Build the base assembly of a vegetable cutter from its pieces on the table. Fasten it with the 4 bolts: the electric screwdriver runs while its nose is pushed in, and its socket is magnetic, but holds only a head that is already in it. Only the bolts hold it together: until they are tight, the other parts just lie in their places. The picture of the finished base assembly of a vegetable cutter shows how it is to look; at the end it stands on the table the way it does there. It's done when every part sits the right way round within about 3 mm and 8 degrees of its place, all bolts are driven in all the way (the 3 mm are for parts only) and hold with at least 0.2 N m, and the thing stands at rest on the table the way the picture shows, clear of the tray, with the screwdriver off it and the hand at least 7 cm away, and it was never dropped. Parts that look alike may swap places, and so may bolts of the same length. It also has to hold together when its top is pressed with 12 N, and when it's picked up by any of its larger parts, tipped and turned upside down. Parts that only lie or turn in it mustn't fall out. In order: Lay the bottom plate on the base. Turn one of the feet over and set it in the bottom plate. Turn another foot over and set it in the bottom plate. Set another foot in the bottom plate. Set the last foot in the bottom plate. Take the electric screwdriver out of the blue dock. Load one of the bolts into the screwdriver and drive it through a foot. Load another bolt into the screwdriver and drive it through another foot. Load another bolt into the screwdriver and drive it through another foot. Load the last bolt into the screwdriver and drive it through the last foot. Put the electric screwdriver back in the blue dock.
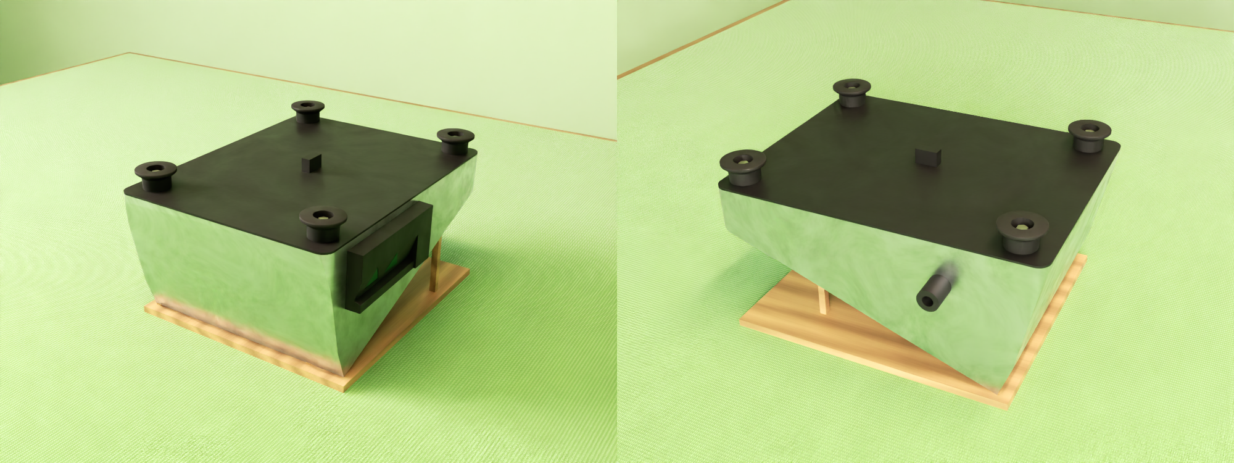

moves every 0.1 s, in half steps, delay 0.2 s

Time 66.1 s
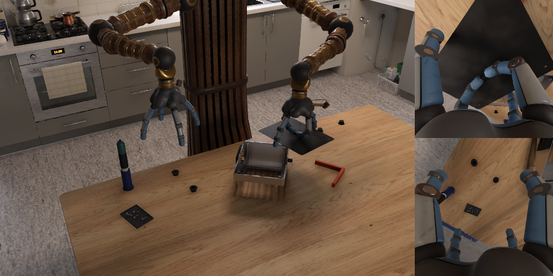C531 R458693594500600500542500409195t500390679i609500679m500609679r391500679e388619672 L584723626499600501556501417011t500515663i615500677m500484662r384500677e644637711

L438496485498536501500
L439494481499536502500e443492464
L439498481500536500500t500485488
L441500482498536499500
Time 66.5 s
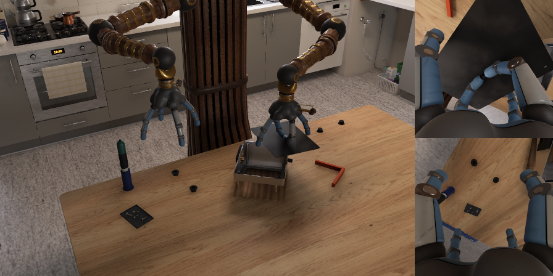C531 R458693594500600500542500409195t500390679i609500679m500609679r391500679e388619672 L570724621500600500529500404011t500515663i615500677m500484662r384500677e634636704

L444500485498534501500
L447498488498530501500
L453496489498528499500
L461496490498526499500e449492480
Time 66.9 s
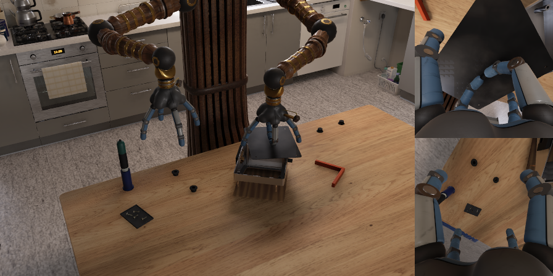C531 R458693594500600500542500409195t500390679i609500679m500609679r391500679e388619672 L557725617499600500502501400011t500515663i615500677m500484662r384500677e622635697

L467500491499522502500
L475504493499516502500
L484514498498510499500
L494520500498506499500
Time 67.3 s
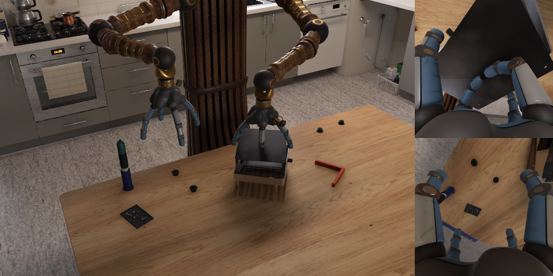C531 R458693594500600500542500409195t500390679i609500679m500609679r391500679e388619672 L548726613499600500482500402011t500515663i615500677m500484662r384500677e612634694

L499518504
L501510504
hold
L501496502
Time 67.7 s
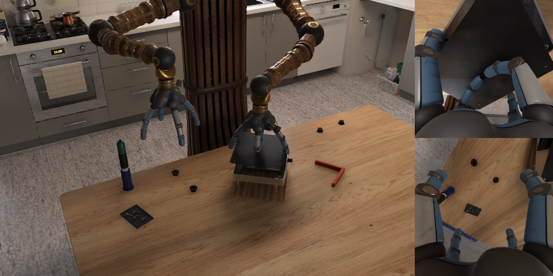C531 R458693594500600500542500409195t500390679i609500679m500609679r391500679e388619672 L545731613499600500476500403011t500515663i615500677m500484662r384500677e609636693

hold
hold
L501494504500502500500
hold
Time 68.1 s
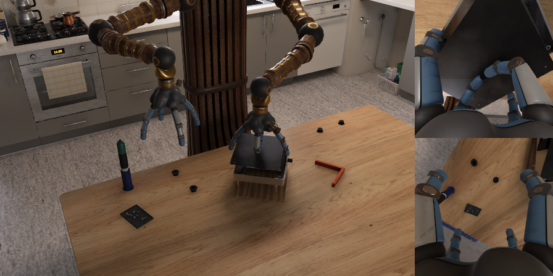C531 R458693594500600500542500409195t500390679i609500679m500609679r391500679e388619672 L545732613499600500477500403011t500515663i615500677m500484662r384500677e608637694

hold
hold
hold
hold
hold
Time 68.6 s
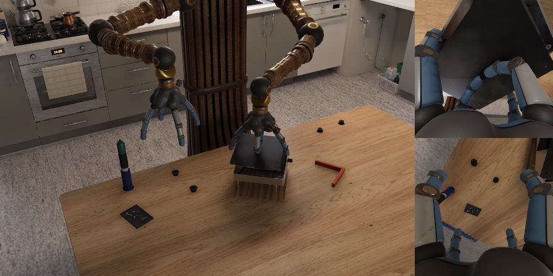C531 R458693594500600500542500409195t500390679i609500679m500609679r391500679e388619672 L545732613499600500476500403011t500515663i615500677m500484662r384500677e608637694

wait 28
Lt500485487
L502494499
L504494493
L508496488501500498500
L509498482
L510496480501500498500
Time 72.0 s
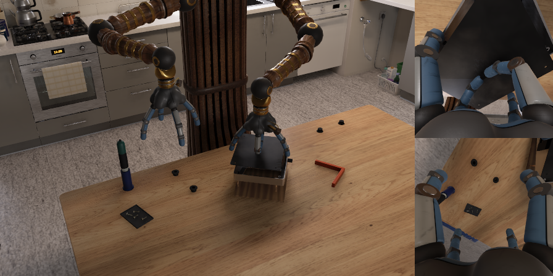C531 R458693594500600500542500409195t500390679i609500679m500609679r391500679e388619672 L546732611499600500476500403011t500515663i615500677m500484662r384500677e608637693

L512496480
L510496484
L509500488499500498500
L506502493
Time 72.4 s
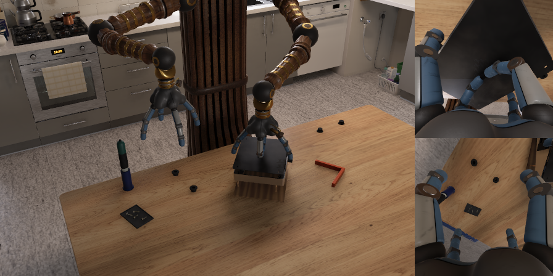C531 R458693594500600500542500409195t500390679i609500679m500609679r391500679e388619672 L548733606501600501476501403011t500515663i615500677m500484662r384500677e602637692

L500504500
L499504502500500500500
L501504504
L501502504
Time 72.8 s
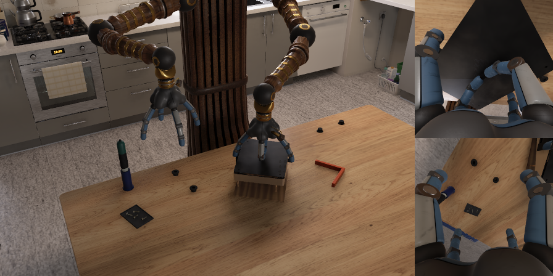C531 R458693594500600500542500409195t500390679i609500679m500609679r391500679e388619672 L549735604502600501476501403011t500515663i615500677m500484662r384500677e599637692

hold
hold
hold
hold
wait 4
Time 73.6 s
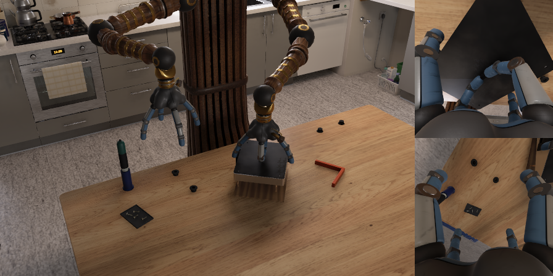C531 R458693594500600500542500409195t500390679i609500679m500609679r391500679e388619672 L549736604501600501476502403011t500515663i615500677m500484662r382500676e598638692

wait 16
L501498504t500490492m500516488
Lt500498498m500504497r501500500
Lt500501500m500499500r501500500
Lt500503500i502500499m500497500r498500499
Lt500504500i504500498m500496500r496500498
Lt500504500i508500496m500495500r492500496
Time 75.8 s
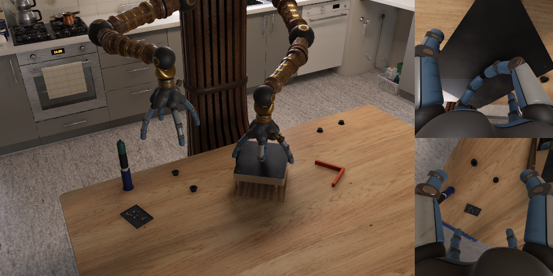C531 R458693594500600500542500409195t500390679i609500679m500609679r391500679e388619672 L549736604501600501476502403011t500516662i615500677m500485662r383500676e598638692

L501498502i516500491r486500492
Li517500490m500498501r485500491
Li516500490r486500491
Li513500491r489500492
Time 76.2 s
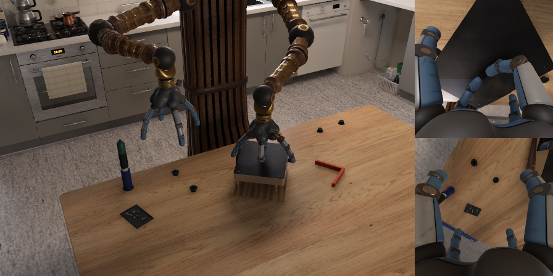C531 R458693594500600500542500409195t500390679i609500679m500609679r391500679e388619672 L549736604502600501476502403020t500520663i624500673m500480662r375500672e598638692

L501494504i510500492r491500494e493494496
L503480505i507500494r493500495
L503464505t500502500m500498500r495500496
L503454503
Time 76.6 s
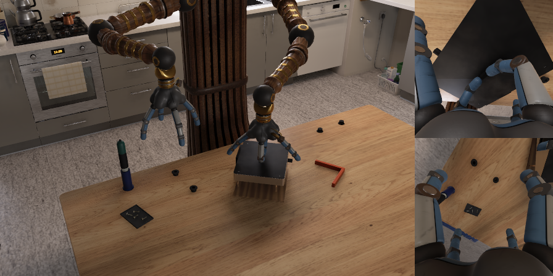C531 R458693594500600500542500409195t500390679i609500679m500609679r391500679e388619672 L549736604502600501476502403021t500520663i640500662m500479663r361500663e598638691

L503452505t500504500m500496500r497500497
L501448504
L501448504t500503500m500497500
L501460504e495478495
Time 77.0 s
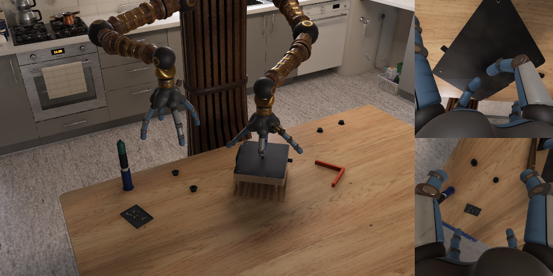C531 R458693594500600500542500409195t500390679i609500679m500609679r391500679e388619672 L549727604502600501476501403026t500523663i645500658m500477663r357500660e602634691

L499474504
L499486504
hold
L501498502
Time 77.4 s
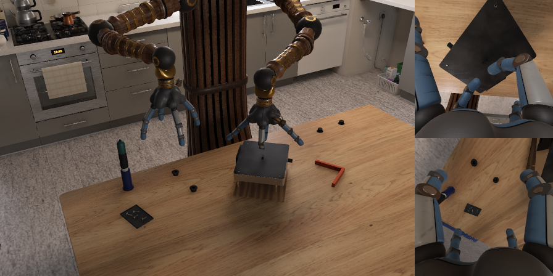C531 R458692594500600500542500409195t500390679i609500679m500609679r391500679e388619672 L549719604502600501476501403031t500525663i645500658m500475663r357500660e605629690

hold
hold
hold
hold
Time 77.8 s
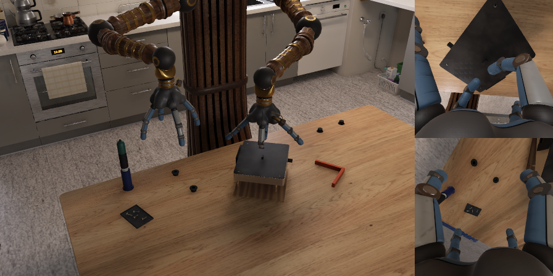C531 R458693594500600500542500409195t500390679i609500679m500609679r391500679e388619672 L549718604502600501476502403031t500525663i645500658m500475663r357500660e605629690

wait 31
Lt500502502m500498501r497500497
Lt500517511i493500506m500483511r504500503
Lt500542519i480500514m500454520r517500512
Lt500565516i470500518m500434516r525500515
Lt500563505i471500515m500437505r519500510
Lt500542498m500458497r513500505
Lt500521496m500477496r509500502
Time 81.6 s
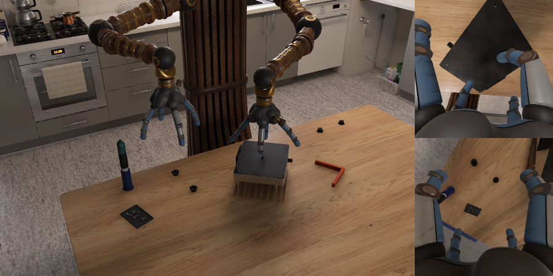C531 R458693594500600500542500409195t500390679i609500679m500609679r391500679e388619672 L549718604502600501476502403112t500566682i628500670m500434682r374500673e605629690

hold
Li499500501m500496499
hold
hold
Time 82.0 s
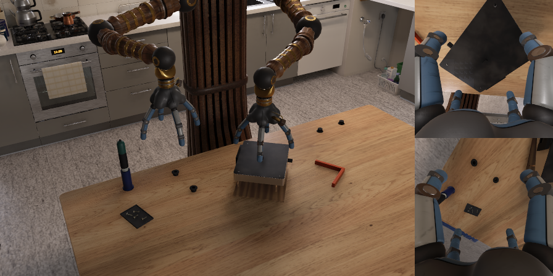C531 R458693594500600500542500409195t500390679i609500679m500609679r391500679e388619672 L549718604502600501476502403195t500609679i610500678m500391679r390500678e605629690

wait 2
Lt500498500i499500500m500501500r502500500
L508498510500496500500t500496501i495500502m500505502r506500502
L517500521500490500500t500489504i484500505m500516505r517500505
L527502532500482500500t500482505i472500506m500528506r528500506
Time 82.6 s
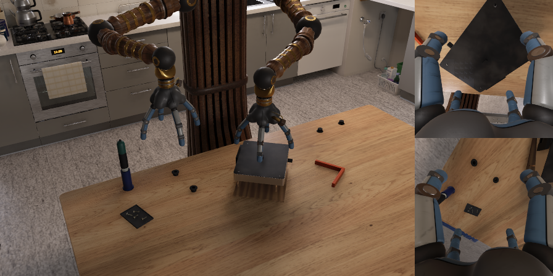C531 R458693594500600500542500409195t500390679i609500679m500609679r391500679e388619672 L549718605502600501476502403195t500609679i609500679m500391679r392500679e605629690

L537504539499476502500t500475505i461500505m500539505r538500505
L545504547499472502500t500482502i471500502m500528502r528500502e562508523
L553506556500468500500t500483500i476500499m500524499r524500499
L554508562500464500500t500491497i489500497m500511497r511500497
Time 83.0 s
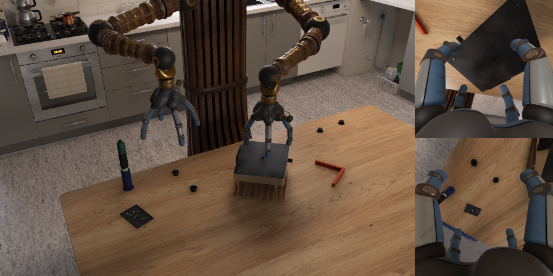C531 R458693594500600500542500409195t500390679i609500679m500609679r391500679e388619672 L555720612501600501491501400144t500586685i577500686m500423686r424500685e614631693

L549508563500464500500t500510495i509500494m500492494r492500494
L547506563502464501500t500501495i515500495m500486495r485500495e559512535
L549508565502464501500t500491497i505500496m500495496r494500497
L551510564502464501500t500487498i499500498m500500498r499500498
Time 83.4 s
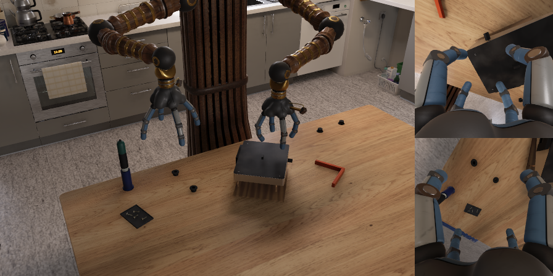C531 R458693594500600500542500409195t500390679i609500679m500609679r391500679e388619672 L566721625501600500518500402129t500582681i567500682m500434682r434500681e632633702

L554510562502464501500t500501499i500500499m500500499r501500499
L554512562502464499500t500501500i497500500m500504500r504500500e552516545
L554514562501464498500t500495500i494500500m500506500r506500500
L556510563500464500500t500488500i488500500m500512500r512500500
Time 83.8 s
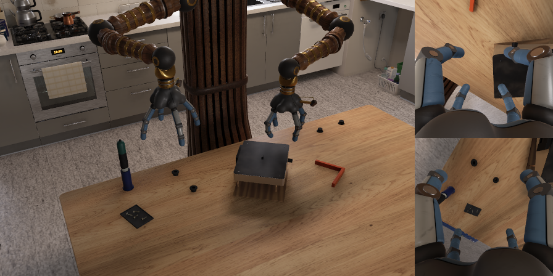C531 R458693594500600500542500409195t500390679i609500679m500609679r391500679e388619672 L578724638501600500545500411125t500574679i571500679m500429679r430500679e646637712

L558506563502464501500t500488500i488500500m500512500r512500500
L558508563502464501500t500488500i488500500m500512500r512500500e545514558
L556508561502464501500t500488500i488500500m500511500r511500500
L554508562502464501500t500488500i490500500m500505500r505500500
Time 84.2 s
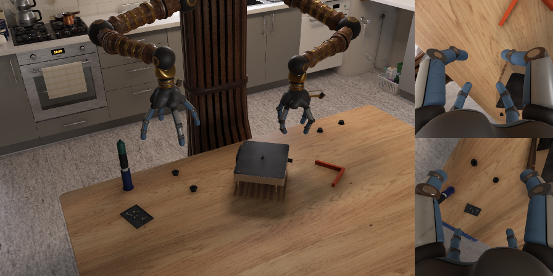C531 R458692594500600500542500409195t500390679i609500679m500609679r391500679e388619672 L590726652501600500568500427102t500562679i559500679m500441679r441500679e659641726

L553512564500464500500t500495500i495500500m500505500r505500500
L554512562501464498500t500495500i495500500m500505500r505500500
L552508560502464499500t500495500i495500500m500505500e531512562
L548506559502466501500i495500500m500505500r505500500
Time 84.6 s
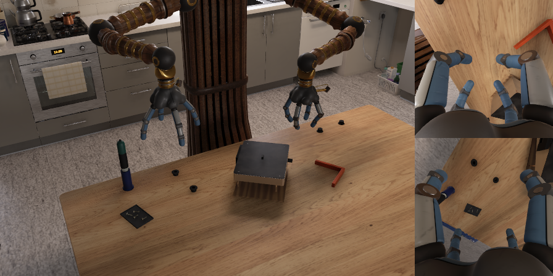C531 R458693594500600500542500409195t500390679i609500679m500609679r391500679e388619672 L602728665500600500586499449082t500551679i549500679m500449679r449500679e669645742

L548506561500466500500t500495500i495500500m500505500r505500500
L549506563500464500500t500495500i495500500m500505500r505500500
L553508564502464501500t500495500i495500500m500505500r505500500
L555510565502464501500t500495500i495500500m500505500r505500500
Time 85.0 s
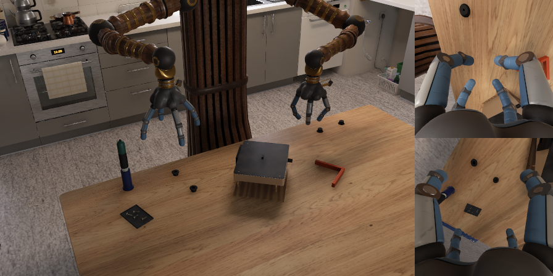C531 R458693594500600500542500409195t500390679i609500679m500609679r391500679e388619672 L612730678500600499597499475069t500544679i543500679m500455679r456500679e676649758

L555510565500464500500t500495500i495500500m500505500r505500500
L552510562500464500500t500495500i495500500m500505500r505500500e512508578
L551514557500464500500t500495500i495500500m500505500r505500500
L541522546502464499500t500495500i495500500m500505500r505500500
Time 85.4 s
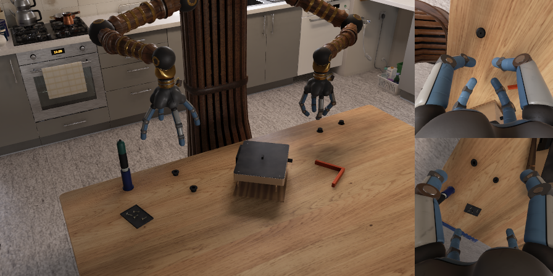C531 R458693594500600500542500409195t500390679i609500679m500609679r391500679e388619672 L624732692500600500600500503057t500538679i538500679m500461679r461500679e680653778

L530534535502466499500t500496500m500505500r505500500
L520540520500470500500t500495498i493500497m500507497r507500497
L511540511500474500500t500489495i484500493m500516493r515500493
L505534505500482500500t500500501i500500501m500501500r500500501
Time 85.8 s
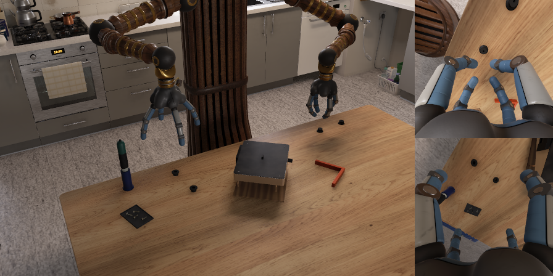C531 R458692594500600500542500409195t500390679i609500679m500609679r391500679e388619672 L632738701500600500596500530046t500532679i532500679m500467679r467500679e680656793

L503526505500488500500t500503502i505500503r496500503
L501516504500492500500t500506503m500492504
Li504500501
hold
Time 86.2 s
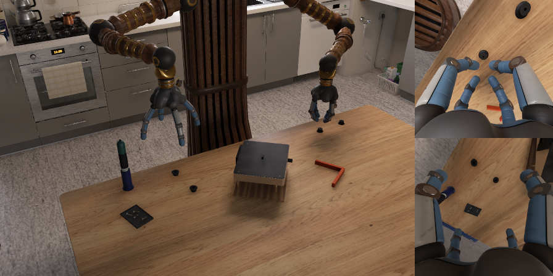C531 R458693594500600500542500409195t500390679i609500679m500609679r391500679e388619672 L633745702500600500591500542040t500530679i530500678m500471678r470500678e677662797

hold
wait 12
L501506504
L502520507
L505534514
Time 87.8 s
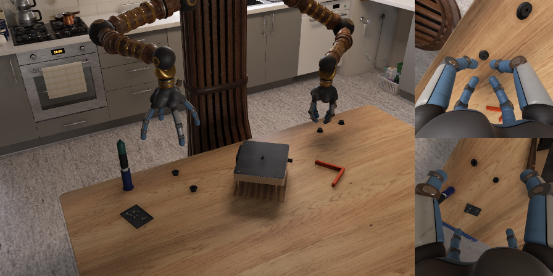C531 R458693594500600500542500409195t500390679i609500679m500609679r391500679e388619672 L633746702500600500590500543044t500532679i532500679m500468679r468500679e676662797

L505544520
L503548519
L503540513
L502532507
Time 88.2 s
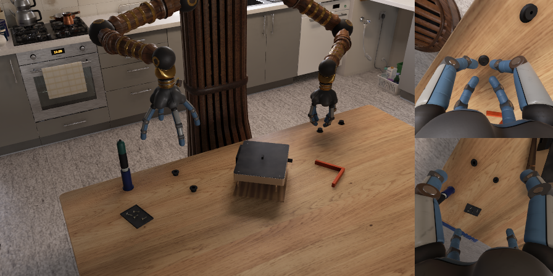C531 R458693594500600500542500409195t500390679i609500679m500609679r391500679e388619672 L634753704500600500591500542044t500532679i532500679m500468679r468500679e675665799

L501528504
L499520502
L500510500
L499502502
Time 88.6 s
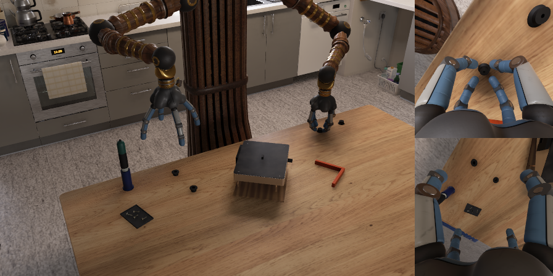C531 R458692594500600500542500409195t500390679i609500679m500609679r391500679e388619672 L634760706500600500591500543044t500532679i532500679m500468679r468500679e673667800

hold
hold
hold
hold
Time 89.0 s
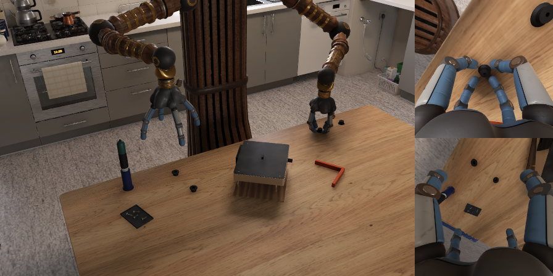C531 R458692594500600500542500409195t500390679i609500679m500609679r391500679e388619672 L634762706500600500591500543044t500532679i532500679m500468679r468500679e673668800

L502498501
Lt500496500i497500500m500503500r504500500
L499498502t500495500i495500500m500505500r505500500
L499498502t500495500i495500500m500505500r505500500
Lt500495500i495500500m500505500r506500500
Lt500495500i495500500m500505500r506500500
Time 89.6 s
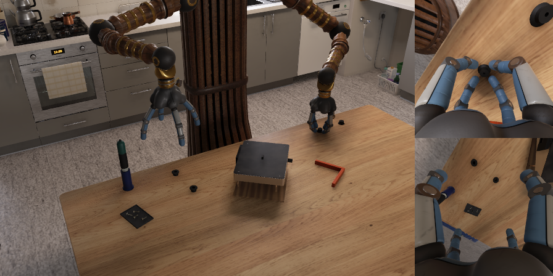C531 R458693594500600500542500409195t500390679i609500679m500609679r391500679e388619672 L634762706500600500590500543039t500529679i530500679m500470679r471500679e673668800

Lt500495500i495500500m500505500r506500500
Lt500495500i495500500m500505500r506500500
Lt500495500i494500500m500506500r506500500
Lt500495500i494500500m500506500r506500500
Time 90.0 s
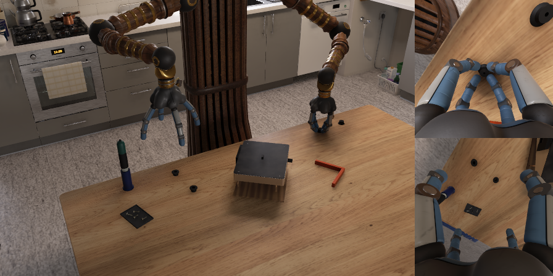C531 R458693594500600500542500409195t500390679i609500679m500609679r391500679e388619672 L634762706500600500590500543027t500522679i524500679m500476679r477500679e673668800

Lt500499499i494500499m500501499r502500499
Lt500497498i495500497m500505497r506500497
Lt500493496i491500494m500510494r510500494
Lt500492496i489500493m500512494r513500493
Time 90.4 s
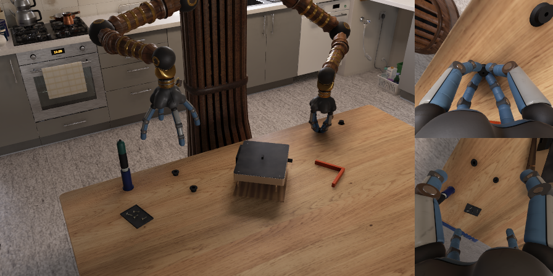C531 R458692594500600500542500409195t500390679i609500679m500609679r391500679e388619672 L634762706500600500590500543020t500519680i520500680m500479680r481500680e673668800

hold
Li490500495
hold
hold
hold
hold
Lm500510495
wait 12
Rt500501500i499500500m500499500r501500500
R509496505503502497500t500502501i497500501m500497501r503500501 L501488504
R523494508504504493500t500509503i486500504m500486504r514500504 L501472504
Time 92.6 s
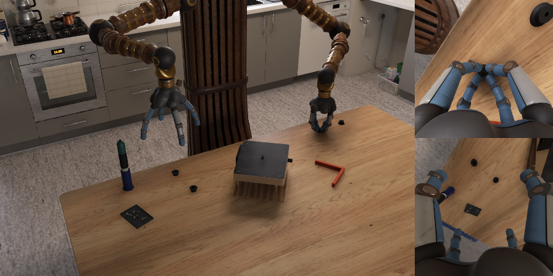C531 R458693594500600500542500409195t500390679i609500679m500609679r391500679e388619672 L634762706500600500590500543018t500518679i519500679m500480679r482500679e673668800

R536494512507506489500t500518504i474500506m500474506r526500506 L500458500499498502500
R548494513510508484500t500525505i463500506m500463506r537500506 L497450495499496504500
R560496514514512479500t500520503i470500503m500470503r530500503e524524482 L491450487498492508500
R571498513517514476500t500517500i473500499m500473499r527500499 L484452475498486514500
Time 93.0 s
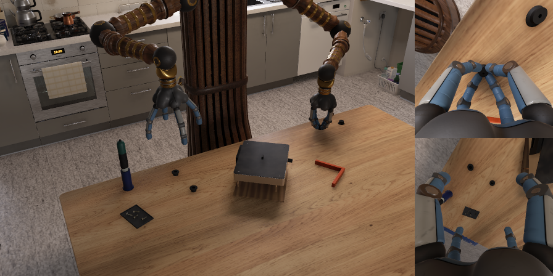C531 R462692595503600502540501408186t500396681i602500681m500602681r398500681e389621671 L634758706499600500590501543018t500518679i519500679m500480679r482500679e674666801

R573496514519514474500t500509498i488500497m500488497r512500497 L478456465499480520500
R572496517519514474500t500484494i525500494m500525494r475500494 L476460458496478524500
R571494519517514474500t500504495i510500495m500510495r490500495e523538490 L475462456495476526500
R571492519517516474500t500498497i496500496m500496496r504500496 L474464458495474528500
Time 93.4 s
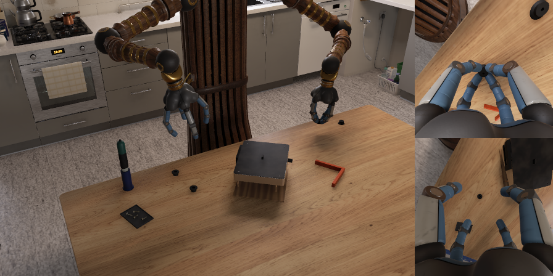C531 R478691599522596515531507405118t500424684i562500684m500562684r438500684e395628668 L630746700489599498585510552018t500518679i519500679m500480679r482500679e674666800

R570492517517516474500t500508498i497500497m500497497r503500497 L474466458495474528500
R570494519517514474500t500506500i496500499m500496499r504500499 L476468458495476526500
R570496517520514472500t500511500i495500500m500495500r505500500e525546499 L476466460495476526500
R572496517520514472500t500510500i488500500m500488500r512500500 L474464458495476526500
